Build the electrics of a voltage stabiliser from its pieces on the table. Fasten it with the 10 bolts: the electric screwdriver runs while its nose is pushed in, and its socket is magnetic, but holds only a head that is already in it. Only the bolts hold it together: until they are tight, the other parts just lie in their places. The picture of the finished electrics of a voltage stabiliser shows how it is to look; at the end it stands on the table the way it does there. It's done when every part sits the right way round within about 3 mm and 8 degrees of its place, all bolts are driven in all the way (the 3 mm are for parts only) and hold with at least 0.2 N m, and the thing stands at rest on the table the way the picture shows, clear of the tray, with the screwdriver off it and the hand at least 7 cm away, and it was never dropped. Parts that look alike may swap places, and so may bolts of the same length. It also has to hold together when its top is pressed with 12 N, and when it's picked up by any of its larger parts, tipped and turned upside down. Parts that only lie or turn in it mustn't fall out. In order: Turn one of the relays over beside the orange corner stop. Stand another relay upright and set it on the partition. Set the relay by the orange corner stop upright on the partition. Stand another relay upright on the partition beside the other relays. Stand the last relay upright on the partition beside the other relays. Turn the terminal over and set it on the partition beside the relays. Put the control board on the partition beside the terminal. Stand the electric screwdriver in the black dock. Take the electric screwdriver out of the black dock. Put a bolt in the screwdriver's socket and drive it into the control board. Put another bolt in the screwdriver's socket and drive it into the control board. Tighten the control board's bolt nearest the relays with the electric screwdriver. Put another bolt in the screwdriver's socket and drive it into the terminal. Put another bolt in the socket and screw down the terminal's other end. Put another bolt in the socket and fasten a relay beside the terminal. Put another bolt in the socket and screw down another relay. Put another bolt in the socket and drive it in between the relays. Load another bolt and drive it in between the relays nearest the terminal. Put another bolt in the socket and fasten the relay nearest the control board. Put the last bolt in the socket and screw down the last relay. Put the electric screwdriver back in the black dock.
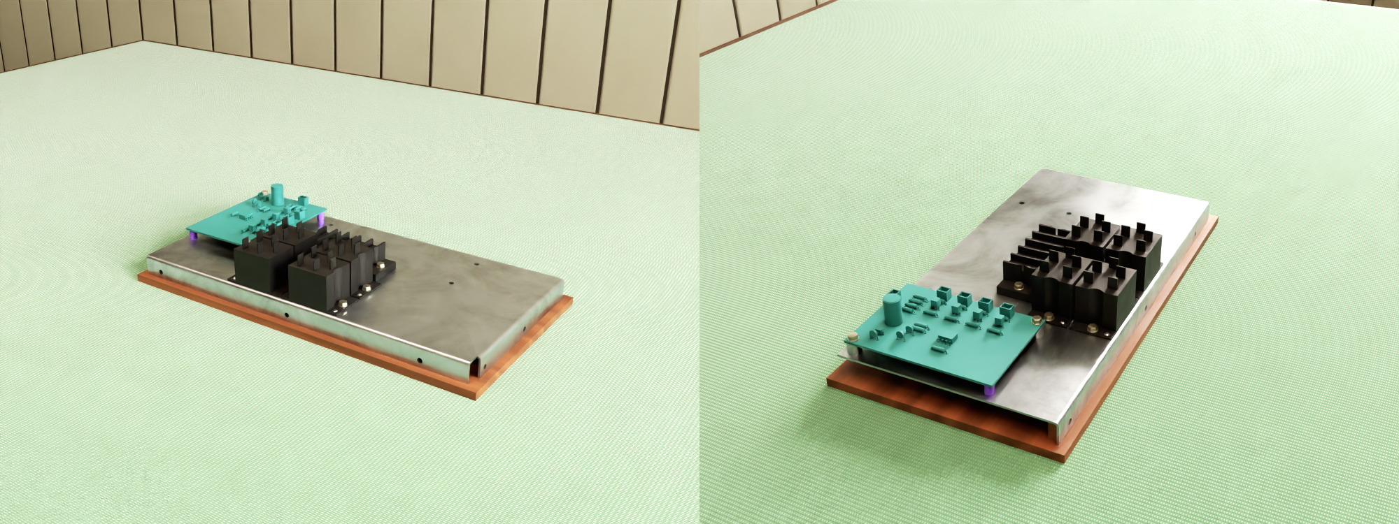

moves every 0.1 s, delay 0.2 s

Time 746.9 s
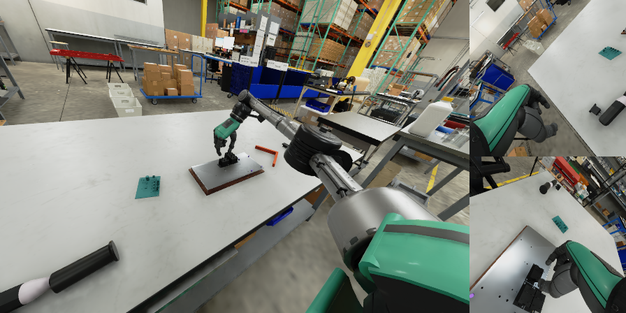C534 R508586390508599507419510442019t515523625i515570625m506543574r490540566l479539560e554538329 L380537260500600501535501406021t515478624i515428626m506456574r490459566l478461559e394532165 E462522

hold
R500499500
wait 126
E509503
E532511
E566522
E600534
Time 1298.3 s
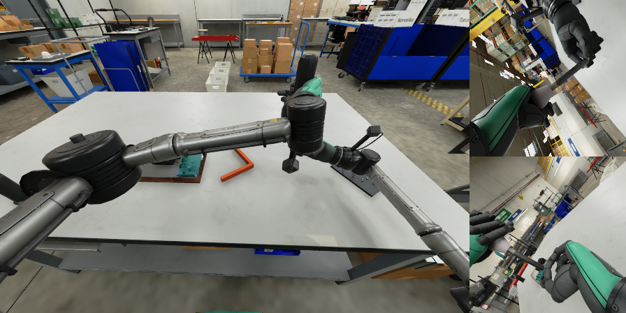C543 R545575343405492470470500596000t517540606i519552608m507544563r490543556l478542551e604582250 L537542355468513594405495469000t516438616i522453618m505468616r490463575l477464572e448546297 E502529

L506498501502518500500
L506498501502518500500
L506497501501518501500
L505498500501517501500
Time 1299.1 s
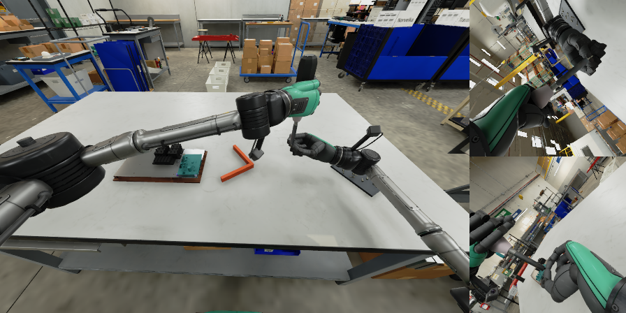C543 R545575343405492470470500596000t518540607i519552608m507544563r490543556l478542551e604582250 L544542356514508599401494514000t516438616i522453618m505468616r490463575l477464572e432546295 E502529

Ri503486488 L506498498501517501500
L503498499501512500500
L501498500500505500500
hold
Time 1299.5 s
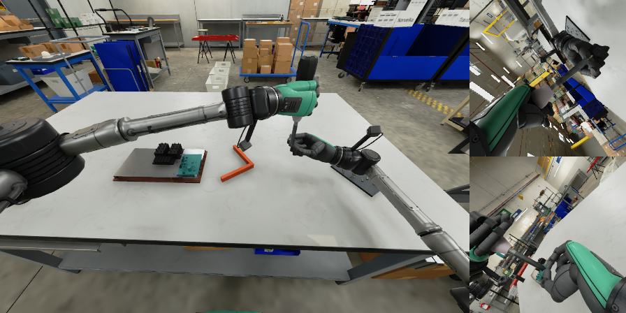C543 R545575343405492470470500596000t518540607i519552608m507544563r490543556l478542551e604582250 L547541355540505591409492540000t516438616i522453618m505468616r490463575l477464572e427539295 E502529

hold
Le504527499
hold
hold
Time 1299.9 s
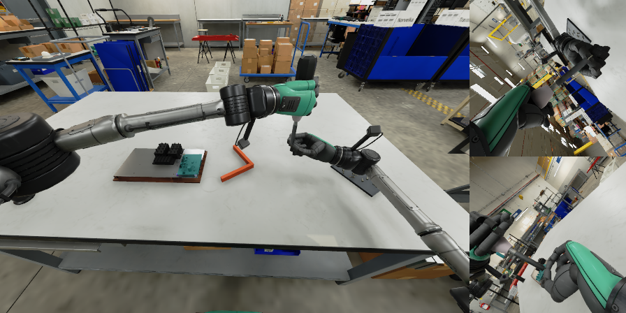C543 R545575343405492470470500596000t518540607i519552608m507544563r490543556l478542551e604582250 L548541356542505591410492542000t516438616i522453618m505468616r490463575l477464572e426537295 E502529

hold
hold
hold
hold
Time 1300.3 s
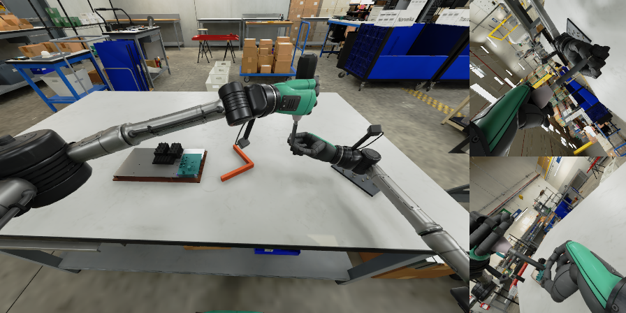C544 R545575343405492470470500596000t518540607i519552608m507544563r490543556l478542551e605582250 L548541355542505591410493542000t516438616i522453618m505468616r490463575l477464572e427544294 E502529

hold
hold
hold
hold
hold
hold
Rt501512494
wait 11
Rt501511494i503486489
Rt500505497i501493495
Rt500499500i500500501
Ri500501500
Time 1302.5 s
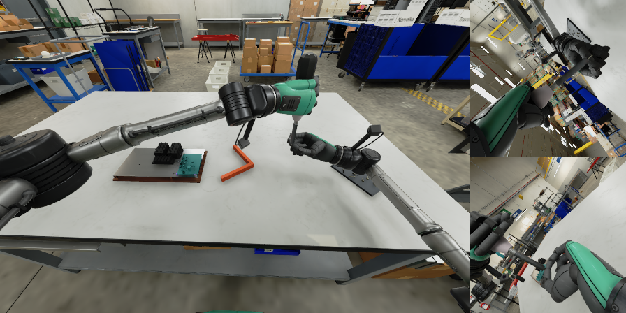C544 R545575343405492470470500595000t518540607i519552608m507544563r490543556l478542551e605582250 L548541355542505591410493542000t516438616i522453618m505468616r490463575l477464572e427544294 E502529

Rt500498500i500502500
Rt500497500i500503500
Rt500496500i500504500
Rt500496500i499506500m500499504r500498503l500500502
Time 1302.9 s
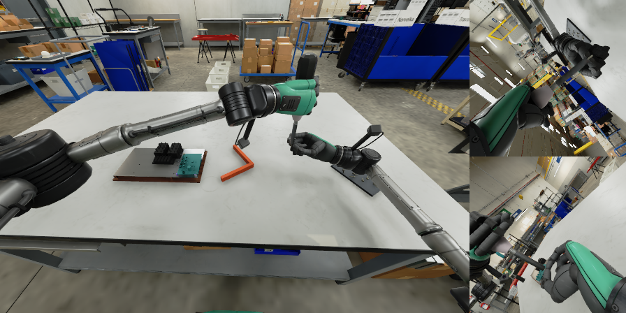C544 R545575343405492470470500595000t518538607i519553608m507544563r490543556l478542551e605582250 L547541355542505591410492542000t516438616i522453618m505468616r490463575l477464572e427544294 E502529

Rt500498500m500499507r500498506l501498505
Rm499499507r500499504l501497505 L500499499499500501500
Rm499500506r500501505l501498505
Rm500500504r500500505l500500503
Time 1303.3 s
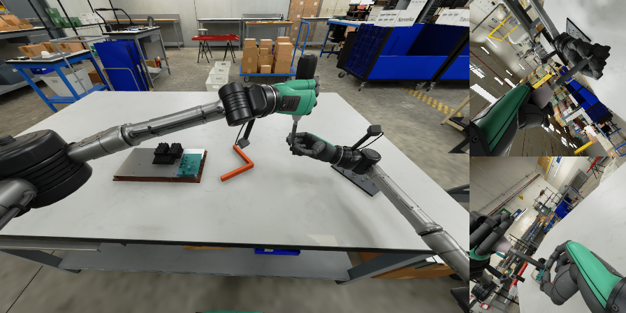C544 R545575343405492470470500595002t518535607i518559608m507543567r490541559l478541553e605582250 L547541356542505591410492542000t516438616i522453618m505468616r490463575l477464572e427544294 E502529

Rl500500502
Rm500501502l500500502 L500497499
L500496499
L500494499
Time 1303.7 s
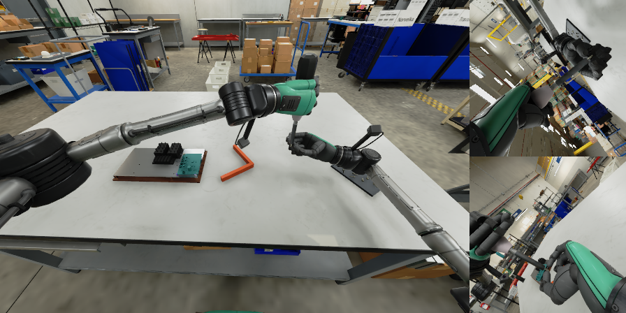C544 R545575343405492470470500595002t518534607i518560608m507543573r490541565l479540558e605582250 L548541356542505591410492542000t516438616i522453618m505468616r490463575l477464572e427544294 E502529

L499494499
L499493498
L499492498
L499490499
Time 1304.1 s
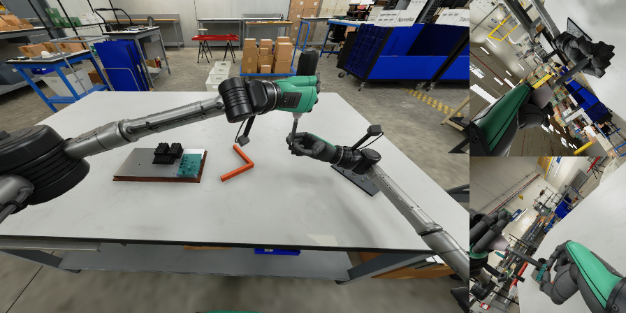C543 R545575343405492470470500595003t518534607i518560608m506544574r490541565l479539559e605582250 L547539356542505591410492542000t516438616i522453618m505468616r490463575l477464572e427542295 E502529

L499489499
L499491499
hold
hold
